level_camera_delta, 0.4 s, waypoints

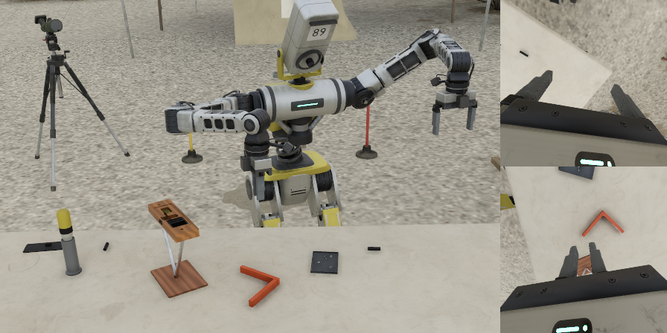R -6 671 1453, -1 100 -1, 28 0 -96, 22. L 605 589 1700, 0 100 1, 96 0 28, 110. Base. Camera 922, -2 38 93, 100 4 0

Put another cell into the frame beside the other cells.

R594528523500512499500 L500500500500501500500 B500500500
